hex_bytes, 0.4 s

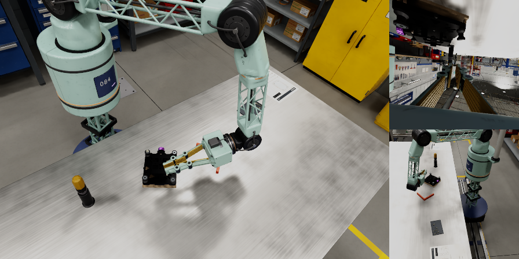R -14 864 528, -91 19 -36, 36 -4 -93, 11. Base. Camera 1011, 7 76 64, 100 -9 0

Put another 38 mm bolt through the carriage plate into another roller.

7AF7D491CB6E85C8C1FFF800800800
